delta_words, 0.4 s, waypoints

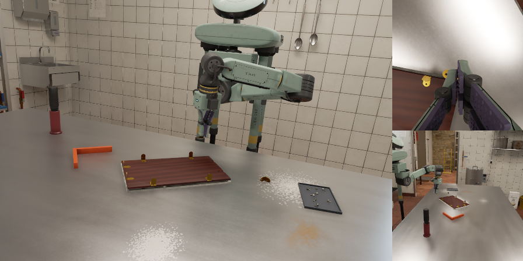R 49 304 1011, -4 99 11, 86 -2 51, 0. Base. Camera 403, 2 29 96, 100 -8 0

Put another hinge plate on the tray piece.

R right 34 down 9 near 49 tipaway 2 cw 8 tipleft 1 open 1 B500500500
